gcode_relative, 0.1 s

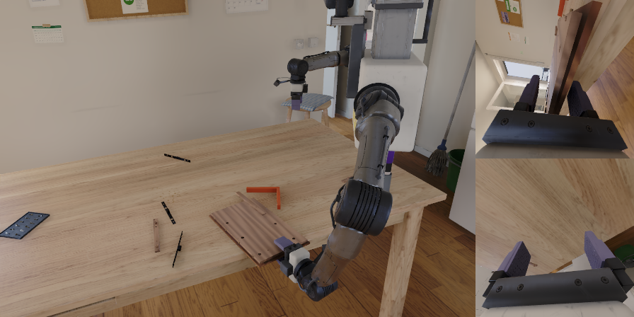R 329 -400 229, 0 0 -100, 0 -100 0, 94. L 295 393 11, 71 -71 1, 1 0 -100, 50. Base. Camera 176 1302 763, 23 -87 -43, -97 -24 -4

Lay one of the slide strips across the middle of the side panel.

T2 G91 G1 X0.7 Y0.2 Z0.6
